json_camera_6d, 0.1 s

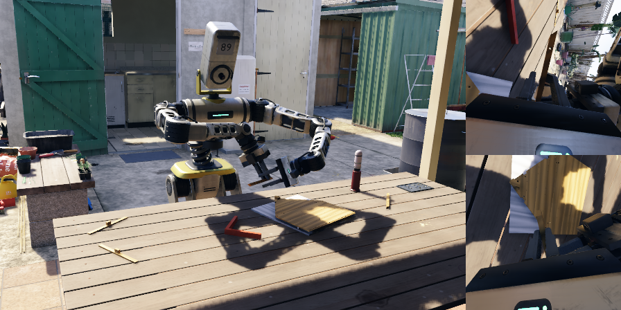R 130 87 1721, 47 88 12, 79 -35 -50, 10. L 118 97 1664, -90 36 26, -34 -93 10, 30. Base. Camera 666, 3 -97 -25
{"right": {"position": [0.130, 0.087, 1.721], "rotation": [0.398, -0.325, 0.858, 0.791, -0.353, -0.500], "gripper": 0.010}, "left": {"position": [0.118, 0.097, 1.664], "rotation": [-0.274, -0.002, -0.962, -0.342, -0.935, 0.099], "gripper": 0.030}, "base": [0.000, 0.000, 0.000]}

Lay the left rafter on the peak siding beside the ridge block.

{"right": {"position": [0.130, 0.087, 1.721], "rotation": [0.397, -0.325, 0.858, 0.791, -0.353, -0.500], "gripper": 0.000}, "left": {"position": [0.114, 0.099, 1.665], "rotation": [-0.274, -0.002, -0.962, -0.342, -0.934, 0.099], "gripper": 0.030}, "base": [0.000, 0.000, 0.000]}
